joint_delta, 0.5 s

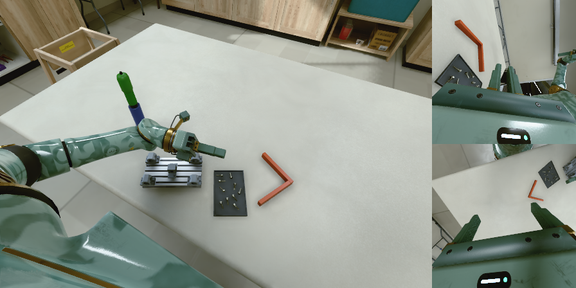R joints 134 45 -91 113 -101 128 -154, 369 -183 467, 1 0 -100, 0 100 0, 110. L joints 15 53 -35 92 -48 61 -62, 428 193 132, 27 -96 -8, -40 -19 90, 14. Torso joints 334. Base. Camera 132 38 603, 53 31 -79, 50 -87 0

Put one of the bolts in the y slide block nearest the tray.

R500500500500500500499500 L785494258455240638823500
